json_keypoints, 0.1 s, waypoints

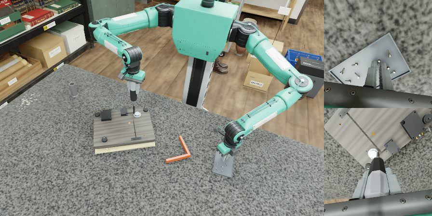R 567 -190 991, -1 0 -100, 9 -100 0, 32. L 601 350 775, 1 2 -100, -81 59 0, 7. Base. Camera 1359 272 1751, -67 -25 -69, -40 91 6
{"right": {"points": [567.5, -190.1, 1111.4, 564.5, -164.3, 991.4, 568.9, -216.5, 991.5]}, "left": {"points": [599.7, 347.6, 895.2, 590.1, 358.0, 775.3, 611.8, 342.3, 775.2]}, "base": [0.0, 0.0, 0.000]}

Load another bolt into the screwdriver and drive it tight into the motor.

{"right": {"points": [566.3, -189.5, 1112.0, 564.9, -168.9, 992.0, 568.0, -210.9, 992.1]}, "left": {"points": [599.5, 347.7, 895.3, 589.3, 358.5, 775.3, 612.4, 342.1, 775.2]}, "base": [0.0, 0.9, 0.000]}
